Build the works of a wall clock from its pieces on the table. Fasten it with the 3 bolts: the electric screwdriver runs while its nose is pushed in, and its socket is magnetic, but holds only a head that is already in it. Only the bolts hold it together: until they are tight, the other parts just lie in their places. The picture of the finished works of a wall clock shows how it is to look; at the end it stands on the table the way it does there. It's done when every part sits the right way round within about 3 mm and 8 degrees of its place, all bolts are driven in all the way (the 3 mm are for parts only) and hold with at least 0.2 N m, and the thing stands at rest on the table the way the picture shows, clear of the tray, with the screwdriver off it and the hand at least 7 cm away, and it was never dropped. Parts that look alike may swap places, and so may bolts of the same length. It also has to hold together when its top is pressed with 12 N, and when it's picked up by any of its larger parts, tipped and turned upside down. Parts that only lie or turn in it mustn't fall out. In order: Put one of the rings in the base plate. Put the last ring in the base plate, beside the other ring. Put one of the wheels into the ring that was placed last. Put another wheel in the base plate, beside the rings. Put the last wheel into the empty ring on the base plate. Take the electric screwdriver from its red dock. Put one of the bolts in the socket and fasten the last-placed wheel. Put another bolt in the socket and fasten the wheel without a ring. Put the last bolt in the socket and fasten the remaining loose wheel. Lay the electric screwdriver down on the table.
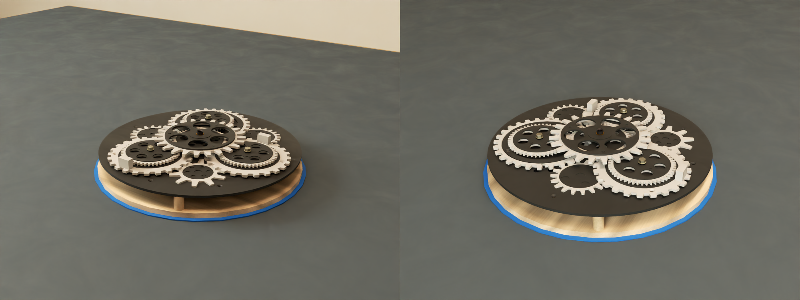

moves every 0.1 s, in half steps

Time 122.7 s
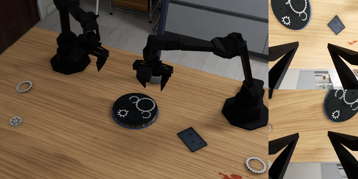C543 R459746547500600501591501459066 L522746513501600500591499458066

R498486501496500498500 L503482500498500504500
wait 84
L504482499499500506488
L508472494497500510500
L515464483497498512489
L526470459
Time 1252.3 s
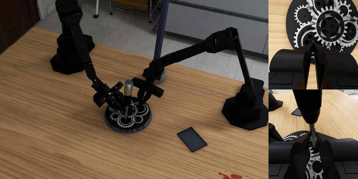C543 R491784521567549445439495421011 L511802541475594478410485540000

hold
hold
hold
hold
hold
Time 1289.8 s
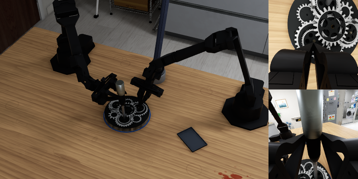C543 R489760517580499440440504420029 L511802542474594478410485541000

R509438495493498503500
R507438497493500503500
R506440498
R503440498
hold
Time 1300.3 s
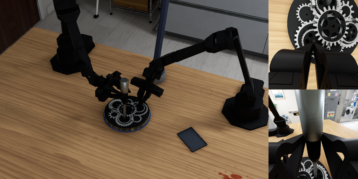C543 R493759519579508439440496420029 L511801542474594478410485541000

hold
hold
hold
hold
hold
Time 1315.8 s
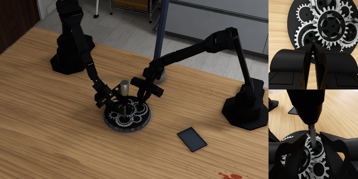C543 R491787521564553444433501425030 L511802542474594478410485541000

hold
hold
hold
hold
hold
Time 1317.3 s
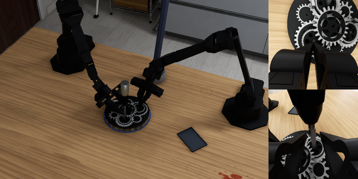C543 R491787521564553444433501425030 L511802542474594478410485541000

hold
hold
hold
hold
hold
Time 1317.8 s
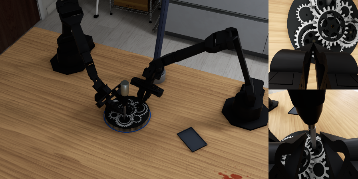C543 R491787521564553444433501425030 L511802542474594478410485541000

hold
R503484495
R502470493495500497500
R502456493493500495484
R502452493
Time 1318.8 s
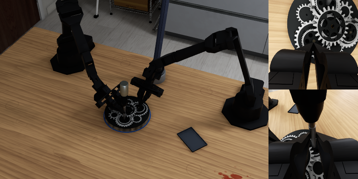C543 R490787521564554445434501425011 L511802542474594478410485541000

hold
hold
hold
R505454491
R507470492493492495500
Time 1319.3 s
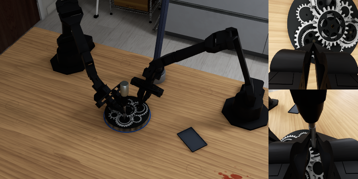C543 R490787521564554445434501425011 L511802542474594478410485541000

R508484491496482495500
R513484490496466495500
R515484490495452497500
R515484496493440498500
R513484500492434499500
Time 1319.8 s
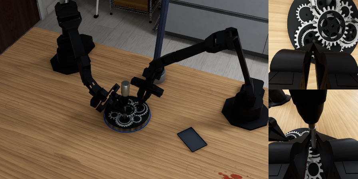C543 R492787521577553463457500410011 L511802542474594478410485541000

R511484501492430499500
R510482503492428499500
R508482504493428498500
R508480504492428496500
R507480505492430496500
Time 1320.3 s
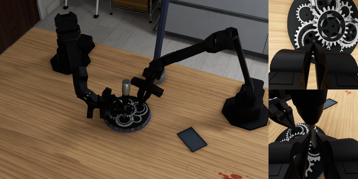C543 R493786522585552498499498400011 L511802542474594478410485541000

R509480508490430497500
R510480510490428497500
R509480511492428496500
R507480509492434496500
R506480511493444498500
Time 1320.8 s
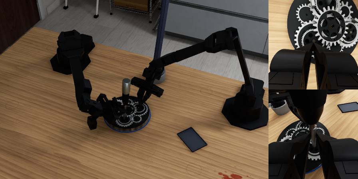C543 R493786524578552535544495410011 L511802542474594478410485541000

R506480508493462498500
R507482505496476498500
hold
hold
hold
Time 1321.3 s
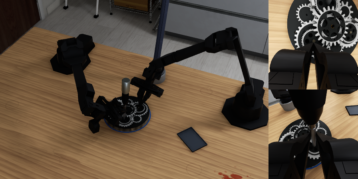C543 R493785524571553547558494419011 L511802542474594478410485541000

hold
hold
hold
hold
hold
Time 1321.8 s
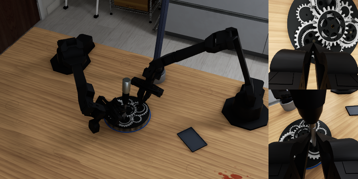C543 R493785524571553547558494419011 L511802542474594478410485541000

hold
hold
hold
hold
hold
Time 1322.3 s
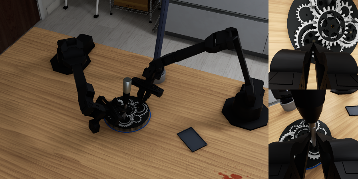C543 R493785524571552547558494419011 L511802542474594478410485541000

hold
hold
hold
hold
hold
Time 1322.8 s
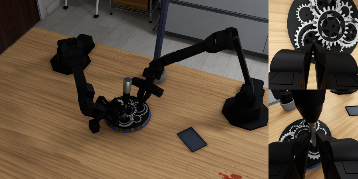C543 R493785524571552547558494419011 L511802542474594478410485541000

hold
hold
hold
hold
hold
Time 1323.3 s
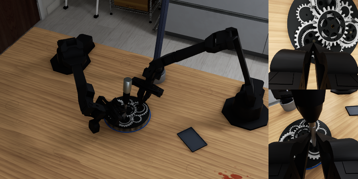C543 R493785524571552547558494419011 L511802542474594478410485541000

hold
hold
hold
hold
hold
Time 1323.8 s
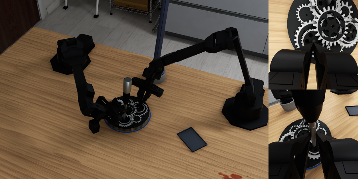C543 R493785524571552547558494419011 L511802542474594478410485541000

hold
hold
hold
hold
hold
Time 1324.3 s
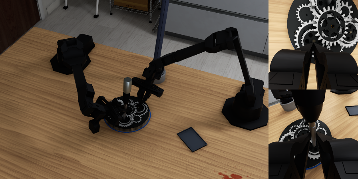C543 R493785524571552547558494419011 L511802542474594478410485541000

hold
hold
hold
hold
hold
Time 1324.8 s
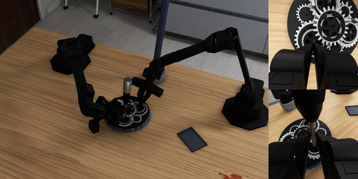C543 R493785524571552547558494419011 L511802542474594478410485541000

hold
hold
hold
hold
hold
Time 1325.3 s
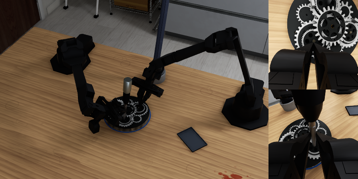C543 R493785524571552547558494419011 L511802542474594478410485541000

hold
R508484504496498498519
R507486499494500499500
R505488496493500501500
R501488494
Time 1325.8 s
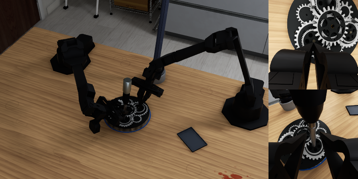C543 R493786524571553547558494419030 L511802542474594478410485541000

R499480496494502499500
R500460497492506496500
R502448496491516495500
R503438490488534492500
R503430488487552490500
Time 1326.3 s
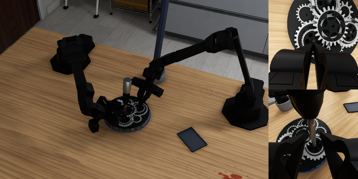C543 R494787524575553540550495413030 L511802542474594478410485541000

R502436486488566489500
R500446487491574489500
R498452488491578492500
R497456490491580495500
R495458491492580496500
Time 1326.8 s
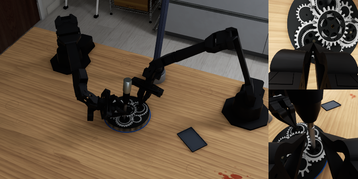C543 R493786522586551498502494400030 L511802542474594478410485541000

R497458493492580496500
R493460495492580496500
R492462496490578497500
R490464497493576498500
R489466499494570499494
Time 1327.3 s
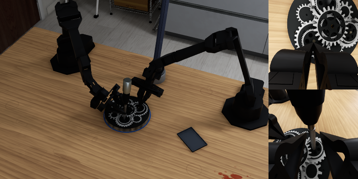C543 R492786521573551455452492413030 L511802542474594478410485541000

R488468502496556498500
R490468503496538498473
R494464502498522497500
hold
R500460500
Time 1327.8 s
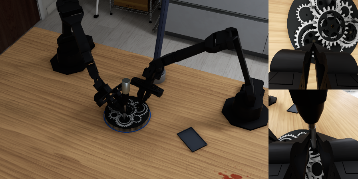C543 R490787521561553441435493425011 L511802542474594478410485541000

hold
hold
R503464498
R507476492495496497500
R510482490495488497500
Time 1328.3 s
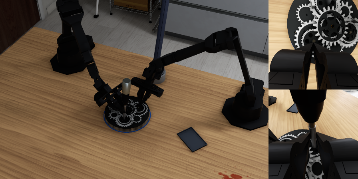C543 R490787522561553442435493425011 L511802542474594478410485541000

R513480487493472495500
R516478488493456495500
R514478492492442496500
R512478496492434496500
R512478498490432497500
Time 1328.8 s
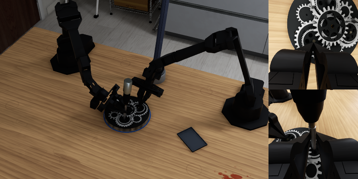C543 R492787521578551463462492408011 L511802542474594478410485541000

R510478500490430497500
R507478499490430497500
R506478501490430497500
R506476501490430497500
R506476501490428497500
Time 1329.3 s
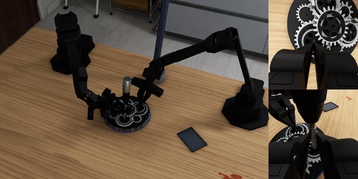C543 R493786523587550502508489401011 L511802542474594478410485541000

R505476503490428497500
R504474505489430496500
R504474505491432495500
R504474505492438496500
R504474505493450495500
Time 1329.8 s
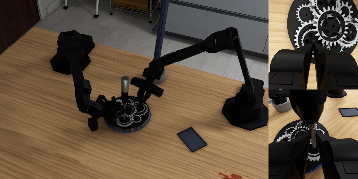C543 R493786525577550539551487415011 L511802542474594478410485541000

R502474503493466495500
R504476502495480497500
R506476501495490497500
hold
hold
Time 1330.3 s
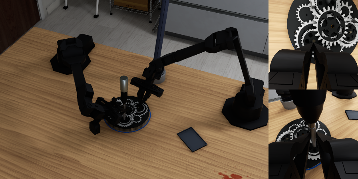C543 R493786525573551546560486421011 L511802542474594478410485541000

hold
R508476501
hold
hold
hold
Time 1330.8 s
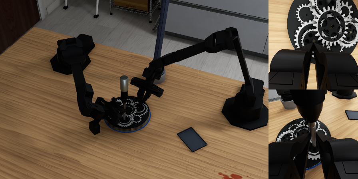C543 R492785525572551546560486422011 L511802542474594478410485541000

hold
hold
hold
hold
hold
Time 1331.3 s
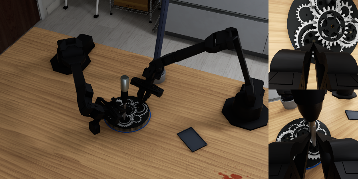C543 R492785525573551546560486422011 L511802542474594478410485541000

hold
hold
hold
hold
hold
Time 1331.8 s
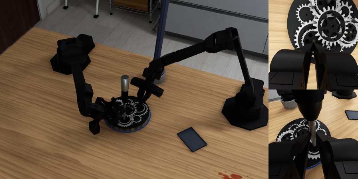C543 R492785525573551546560486421011 L511802542474594478410485541000

hold
hold
hold
hold
hold
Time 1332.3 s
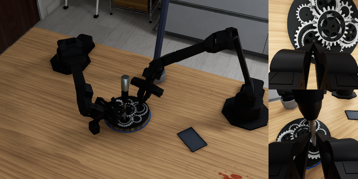C543 R492785525573551546560486421011 L511802542474594478410485541000

hold
hold
hold
hold
hold
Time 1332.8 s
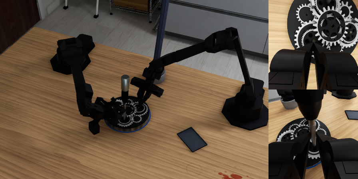C543 R492785525573551546560486421011 L511802542474594478410485541000

hold
hold
hold
hold
hold
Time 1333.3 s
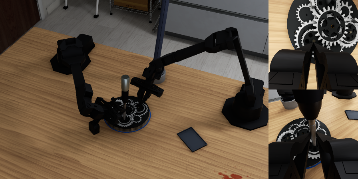C543 R492785524573551546560486421011 L511802542474594478410485541000

hold
hold
hold
hold
hold
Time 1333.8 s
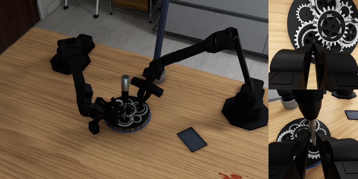C543 R492785524573551546560486421011 L511802542474594478410485541000

hold
hold
hold
hold
hold
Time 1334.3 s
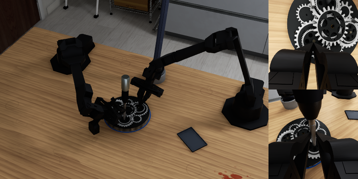C543 R492785524573551546560486421011 L511802542474594478410485541000

hold
R514480504498498497519
R512486503496498498500
R513494500496500501500
R506496495
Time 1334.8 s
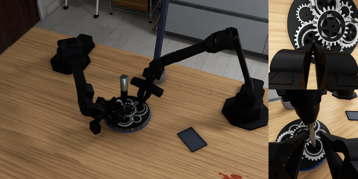C543 R493785525572551547561486422030 L511802542474594478410485541000

R503494495
R502480496493504498500
R499462496491510495500
R499454493491524495500
R501438489490542490500
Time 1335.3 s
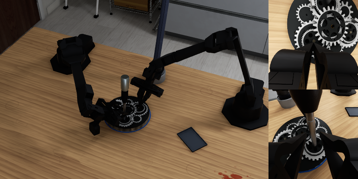C543 R493788525575551542555487417030 L511802542474594478410485541000

R502432486488560489500
R502438486491570489500
R497444487493578488500
R496450488494580489500
R494454489493580491500
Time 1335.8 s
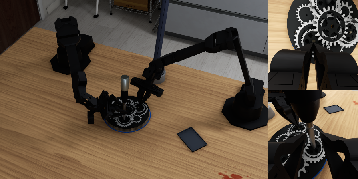C543 R493786523588547503510486401030 L511802542474594478410485541000

R494458489494580492500
R495460494495580494500
R493462495497580493500
R490464497497578493500
R489466499497574493500
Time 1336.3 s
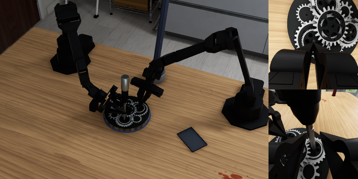C543 R492786521579545457458487410030 L511802542474594478410485541000

R488468502498564494500
R490468503501552494470
R494468505501536494500
hold
hold
